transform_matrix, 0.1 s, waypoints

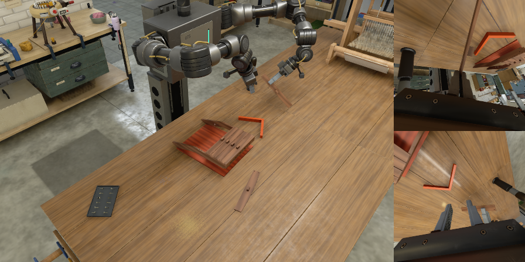R 429 46 229, 0 43 -91, -85 47 23, 34. L 414 254 158, -43 -58 -69, 50 -79 35, 4. Base. Camera 1085 -961 1008, -53 53 -66, 72 70 -3
right matrix: -0.523 -0.852 -0.003 0.429 -0.772 0.473 0.425 0.046 -0.361 0.225 -0.905 0.229; gripper: 0.034
left matrix: 0.750 0.499 -0.434 0.414 0.189 -0.790 -0.583 0.254 -0.634 0.355 -0.687 0.158; gripper: 0.004
base: 0.000 0.000 0.000

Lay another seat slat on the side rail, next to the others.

right matrix: -0.524 -0.852 -0.003 0.429 -0.772 0.473 0.425 0.045 -0.361 0.225 -0.905 0.229
left matrix: 0.843 0.225 -0.488 0.399 -0.232 -0.667 -0.709 0.170 -0.485 0.711 -0.510 0.175; gripper: 0.000
